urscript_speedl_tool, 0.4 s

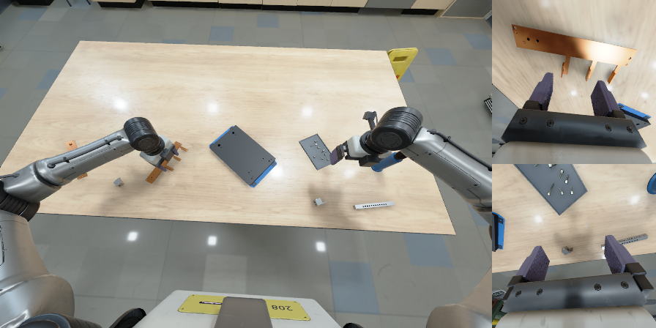R 334 486 206, 0 100 0, 100 0 -5, 94. L -302 580 243, -2 100 -3, 45 4 89, 65. Base. Camera 645, 0 93 36, 100 0 0

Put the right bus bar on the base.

speedl(in_tool([0.000, 0.000, 0.000, 0.00, 0.00, 0.00]), a=5) # right
rq_move(0) # right
speedl(in_tool([0.000, 0.000, 0.010, 0.00, 0.00, -0.01]), a=5) # left
rq_move(79) # left
set_base([0.000, 0.000, 0.000])
